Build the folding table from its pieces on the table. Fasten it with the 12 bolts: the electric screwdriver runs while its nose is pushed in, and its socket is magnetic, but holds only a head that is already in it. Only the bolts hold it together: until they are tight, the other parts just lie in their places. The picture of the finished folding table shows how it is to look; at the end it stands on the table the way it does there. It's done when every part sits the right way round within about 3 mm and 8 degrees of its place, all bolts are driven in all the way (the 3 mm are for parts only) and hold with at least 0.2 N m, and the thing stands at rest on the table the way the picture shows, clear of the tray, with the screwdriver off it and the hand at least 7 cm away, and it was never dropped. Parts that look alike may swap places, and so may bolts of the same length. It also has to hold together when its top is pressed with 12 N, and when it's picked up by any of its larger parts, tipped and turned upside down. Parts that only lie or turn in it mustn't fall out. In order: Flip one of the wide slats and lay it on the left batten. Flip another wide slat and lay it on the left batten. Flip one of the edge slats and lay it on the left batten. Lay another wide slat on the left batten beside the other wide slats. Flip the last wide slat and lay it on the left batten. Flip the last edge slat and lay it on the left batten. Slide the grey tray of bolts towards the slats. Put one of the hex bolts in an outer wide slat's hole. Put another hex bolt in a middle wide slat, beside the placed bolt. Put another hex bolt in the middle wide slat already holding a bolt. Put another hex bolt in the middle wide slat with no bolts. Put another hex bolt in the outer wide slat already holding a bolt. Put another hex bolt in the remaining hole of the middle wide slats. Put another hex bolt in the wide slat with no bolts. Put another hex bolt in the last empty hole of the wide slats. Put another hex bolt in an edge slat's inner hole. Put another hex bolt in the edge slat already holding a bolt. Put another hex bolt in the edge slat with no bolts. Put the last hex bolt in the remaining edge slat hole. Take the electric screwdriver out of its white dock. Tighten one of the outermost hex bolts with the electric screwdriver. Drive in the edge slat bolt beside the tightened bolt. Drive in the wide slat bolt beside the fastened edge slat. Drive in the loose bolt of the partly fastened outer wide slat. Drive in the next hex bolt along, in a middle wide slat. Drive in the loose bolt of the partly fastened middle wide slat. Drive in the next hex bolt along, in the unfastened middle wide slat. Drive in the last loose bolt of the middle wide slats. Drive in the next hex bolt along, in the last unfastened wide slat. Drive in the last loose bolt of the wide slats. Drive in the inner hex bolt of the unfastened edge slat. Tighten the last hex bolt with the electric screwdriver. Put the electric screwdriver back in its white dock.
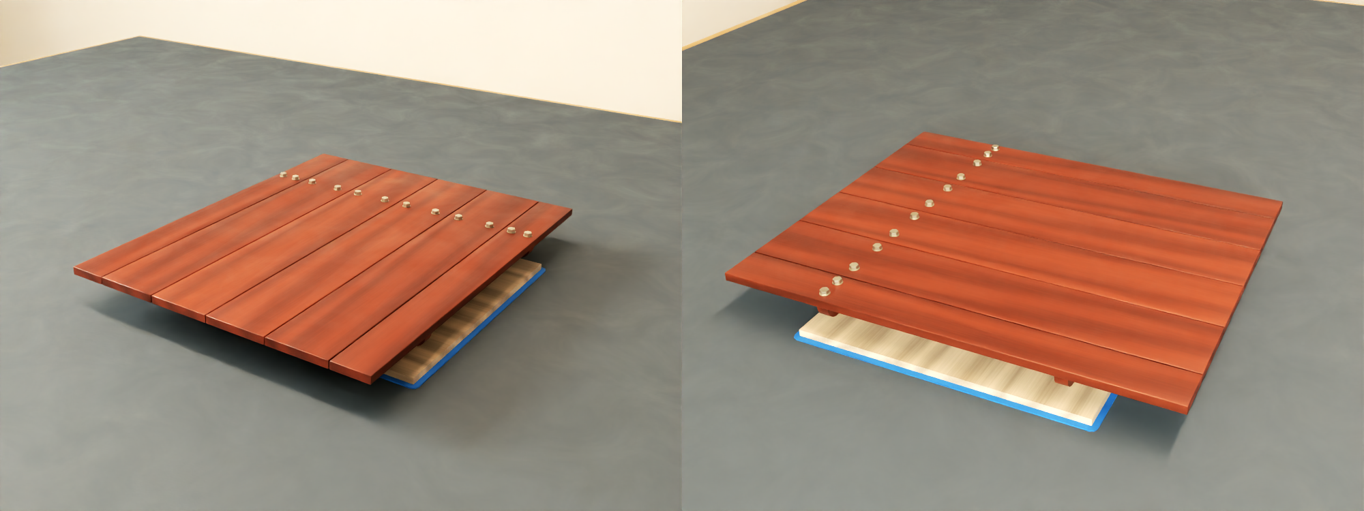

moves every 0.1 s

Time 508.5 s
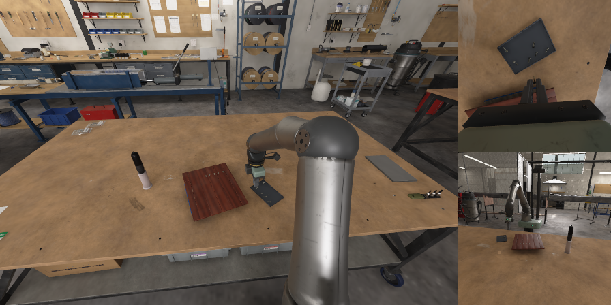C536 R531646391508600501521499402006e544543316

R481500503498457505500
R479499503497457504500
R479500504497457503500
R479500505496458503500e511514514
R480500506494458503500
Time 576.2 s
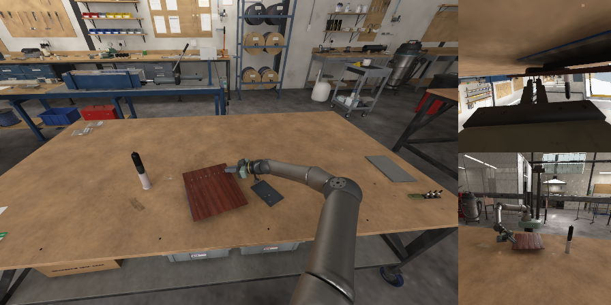C536 R500661426411536529468496405006e586603338

hold
hold
hold
hold
hold
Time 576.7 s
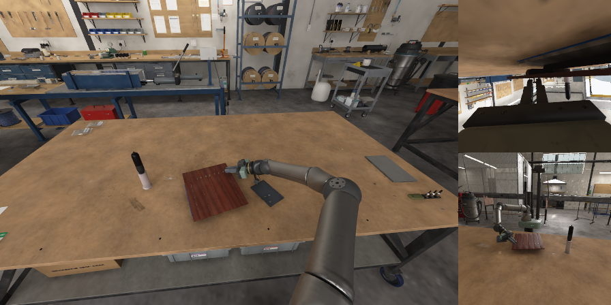C536 R500662427411536529468496405006e586604338

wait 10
R500500500500500500514
R500500500500500500507
hold
hold
hold
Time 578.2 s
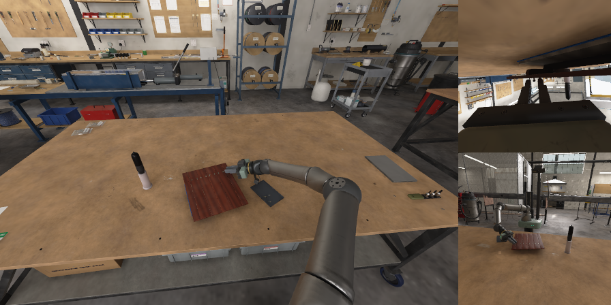C536 R500662427411536529468496405013e586604338

hold
hold
hold
hold
hold
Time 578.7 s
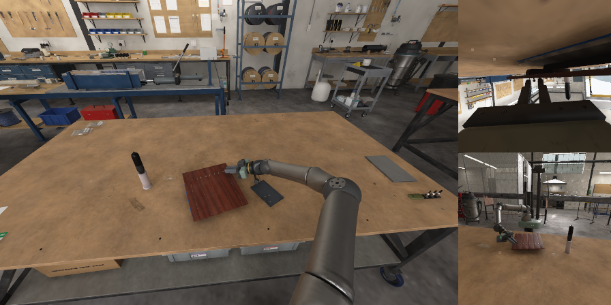C536 R500662427411536529468496405013e586604338

hold
hold
hold
hold
hold
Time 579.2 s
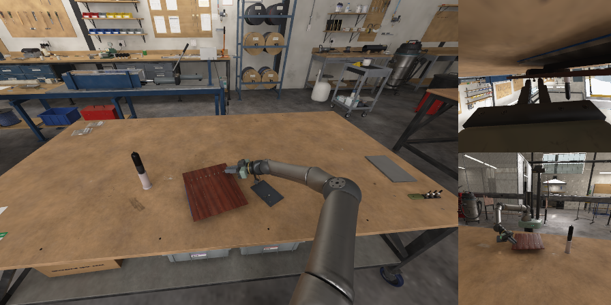C536 R500662427411536529468496405013e586604338

hold
hold
hold
hold
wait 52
R500493500
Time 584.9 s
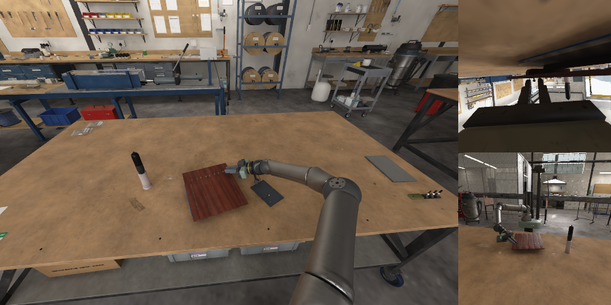C536 R500662427411536529468496405013e586604338

R501483499500500499500
R509478494498498493500e497468493
R520480487495496485496
R527487481494494479500
R531494478493493476500
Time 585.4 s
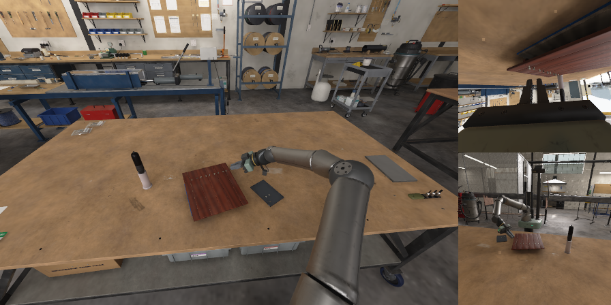C536 R507652422419554522472497404008e582583334

R535499478493493475500
R536500478494493475500
R536501478495493475500
R535501478495493474500
R534501478496493474500e475474490
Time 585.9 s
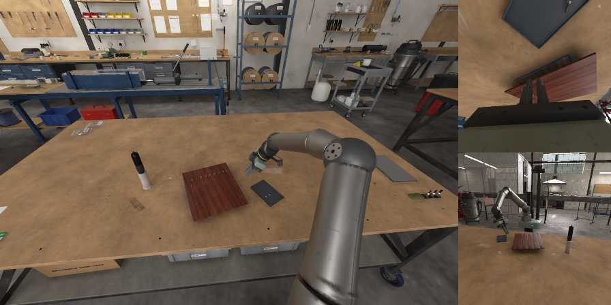C536 R527649409455589505484497401008e568561328

R534501478497493474500
R535502478497493474500
R535502478498493473500
R535506478499493474500
R533510478499493475500
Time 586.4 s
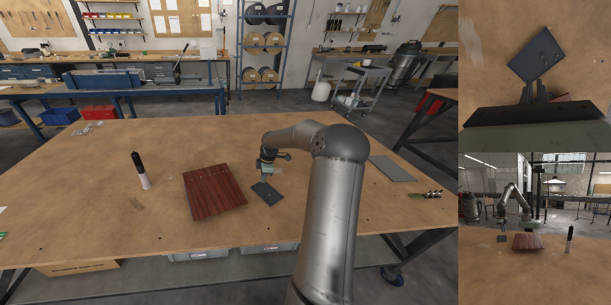C536 R544649398501600500495500400008e555549321

R527519482499495480500
R518528487500496485500e489503506
R511532492500497491500
R504529496500499496500
R501520499500500498500
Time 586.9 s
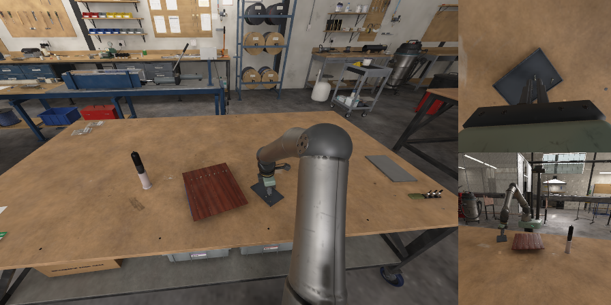C536 R550663393520598500500500400008e549551324

R500512500
R501506500
R501504500
R500503500
R500502500
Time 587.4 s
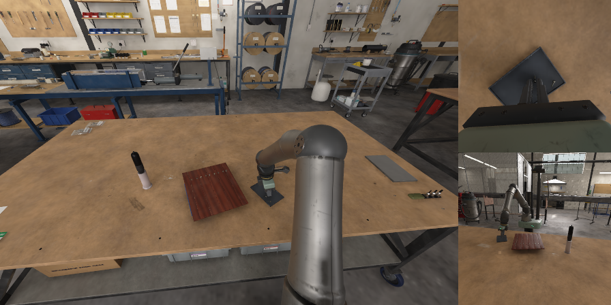C536 R551666393521598500500500400008e548553326

R500502500
R500503500
R500503500
R500503500
R500503500
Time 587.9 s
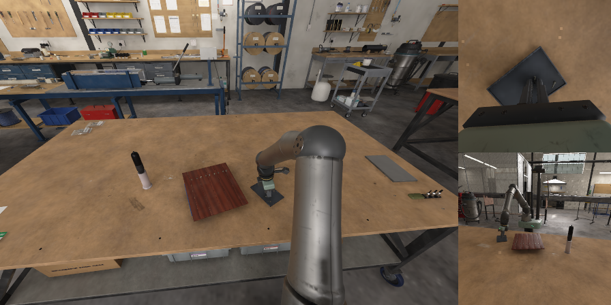C536 R551668393521598500500500400008e548553327

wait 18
R500501500500500500492
hold
hold
hold
hold
hold
hold
hold
hold
hold
hold
hold
hold
hold
R500496500
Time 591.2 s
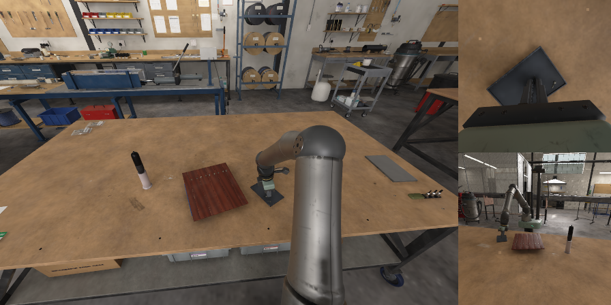C536 R551668393521598500500500400006e548553327

R500485500
R498471501500501502500
R493459504500501505500
R486458509500502510500
R478466515501505517500
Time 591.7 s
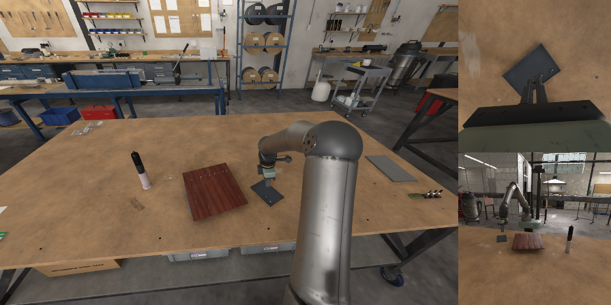C536 R547650396510600500497500400006e550547320

R472479520501506522500e524506500
R468489523502506525500
R467496525503506526500
R466499526504506526500
R466499526505506527500
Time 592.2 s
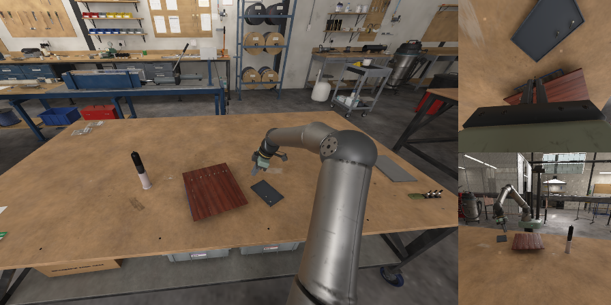C536 R531646408465593506486501401006e562554324

R467499524506506527500
R467498524507506526500
R466498524507506525500
R466499525507506526500e531540512
R466500524508506526500
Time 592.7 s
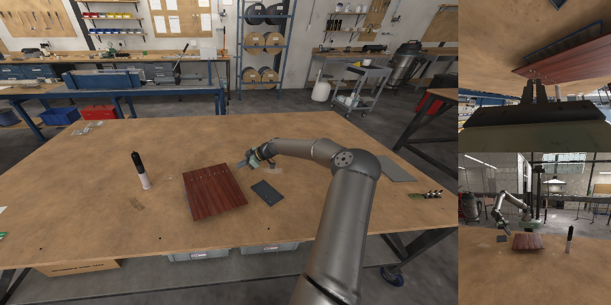C536 R514647420427565522474504403006e577570330

R469506523509505524500
R473515519508504521500
R480523515506504516500
R488525508504503509500
R495522503502501504500
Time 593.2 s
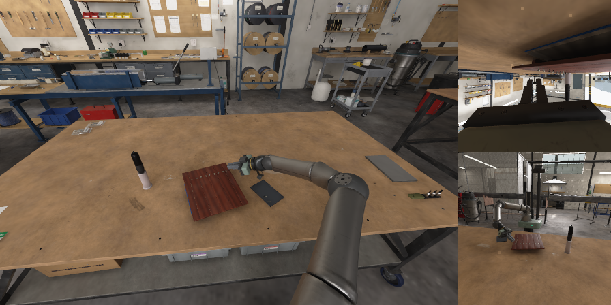C536 R503656428414540532467506406006e587597336

R499513501
R500507500
R500504499
hold
R500502500
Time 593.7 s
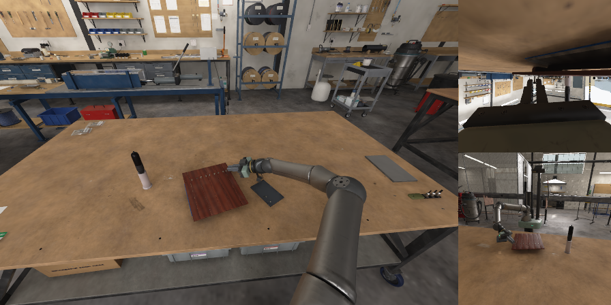C536 R503660428414539533467506406006e587601337

R500502500
R500502500
R500503500
R500503500
R500502500
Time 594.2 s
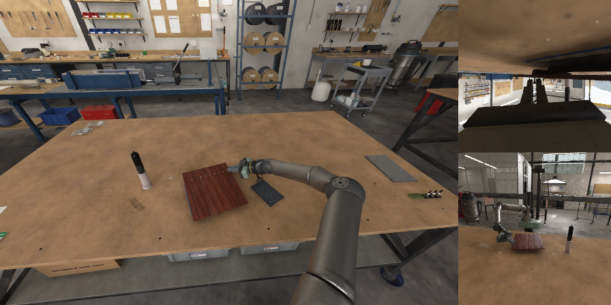C536 R503662428414539532467506406006e587602337

R500501500
hold
hold
hold
hold
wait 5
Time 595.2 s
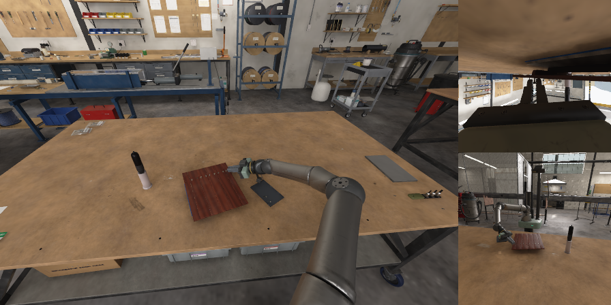C536 R503662428414539532467506406006e587602337

hold
hold
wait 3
R500500500500500500514
R500500500500500500507
hold
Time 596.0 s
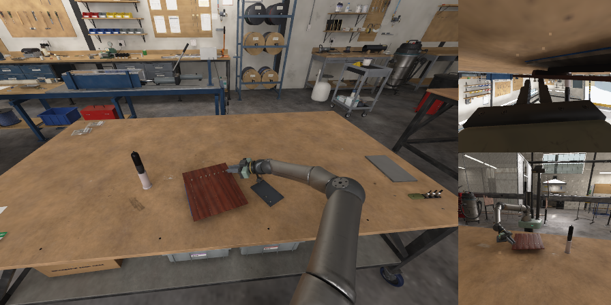C536 R503662428414539532467506406013e587602337

hold
hold
hold
hold
hold
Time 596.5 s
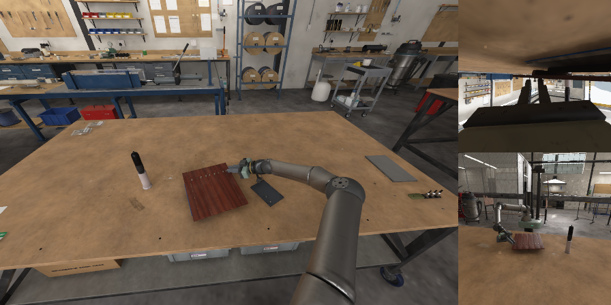C536 R503662428414539532467506406013e587602337

hold
hold
hold
hold
hold
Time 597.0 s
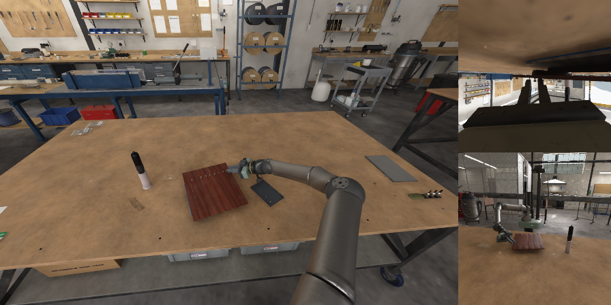C536 R503662428414539532467506406013e587602337

hold
hold
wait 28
R501492500
R502481499499498499500
R506478495498488495500e488479502
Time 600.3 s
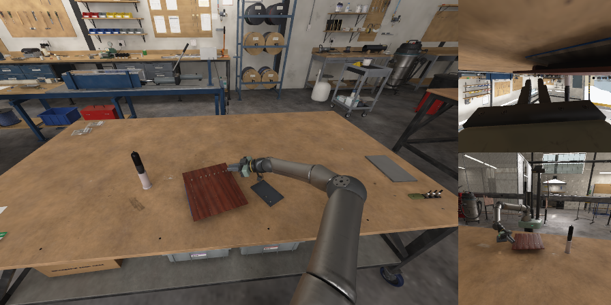C536 R503658428413539531468506405013e587599337

R512481489497476490500
R517488485498469486500
R519494484499466484500
R519500484501464483500
R519502484503464484500
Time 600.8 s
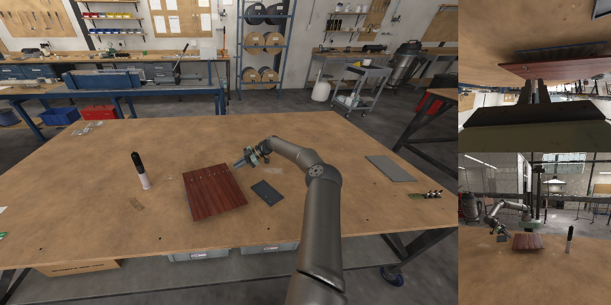C536 R511651424420558489518505402013e569595345

R519502483505464485500
R520502483507464485500
R519501483509464486500
R518500483511464488500
R519500483512463490500e496476494
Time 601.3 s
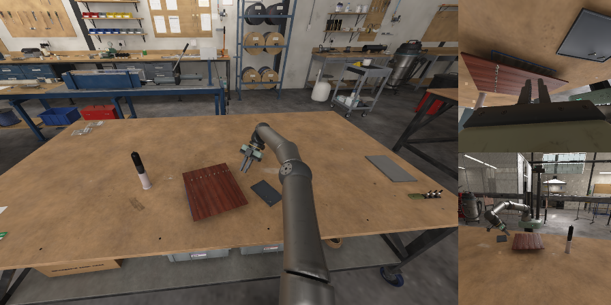C536 R521650416464582456580504441013e552595350

R520500484513463492500
R520500485515464494500
R520500485516465496500
R520500485516465498500
R520500485516464500500e525464471
